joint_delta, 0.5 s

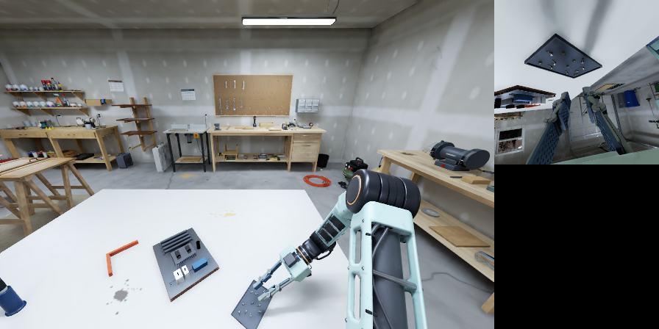R joints 26 47 11 110 39 69 18, 389 83 87, -28 79 -54, -91 -40 -11, 28. Torso joints 304. Base. Camera 13 135 719, 93 0 -37, 0 -100 0

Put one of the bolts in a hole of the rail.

R531653495399509599516500
